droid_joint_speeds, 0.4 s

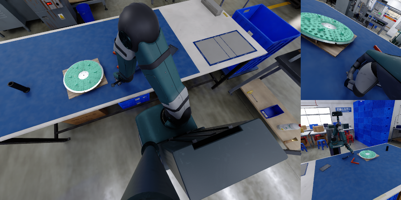R joints -30 30 132 -23 25, 463 264 13, -3 28 -96, 98 18 2, 0, tips 19 41 106, 19 53 107, 7 45 63. Torso joints 531. Base. Camera -7 155 697, 34 -12 -93, -33 -95 0

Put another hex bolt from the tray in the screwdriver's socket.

[0.04, 0.10, 0.00, -0.10, -0.01, 1.00, 0.000, 0.000, 0.000, 0.000, 0.000, 0.000, 0.000, 0.000, 0.000, 0.000, 0.000, 0.000, 0.000]
